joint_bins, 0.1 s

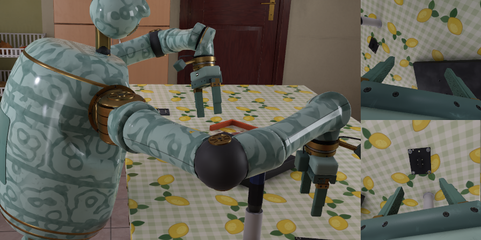R joints 111 80 -85 101 -121 116 3, 493 -446 128, 3 11 -99, -35 -93 -11, 78. L joints 118 21 -79 110 133 -93 117, 442 -36 211, -1 -38 -93, 4 93 -38, 110. Torso joints 167. Base. Camera -173 -1228 617, 39 87 -31, 92 -39 4

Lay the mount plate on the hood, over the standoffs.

124 123 126 126 123 126 139 174 131 138 128 128 138 119 119 255 128 128 128 128
